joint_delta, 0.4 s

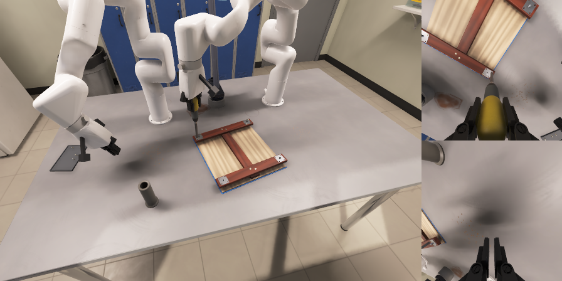R joints -19 -1 -23 141 20 58 -37, 349 -509 99, 0 39 -92, -30 -88 -38, 8. L joints 60 16 4 96 0 68 107, 308 -166 232, 0 -1 -100, 68 -73 0, 34. Camera 940 -231 658, -69 14 -71, 22 98 -2

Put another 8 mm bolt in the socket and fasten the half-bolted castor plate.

R460531462475473480730501 L500500500499500501500466
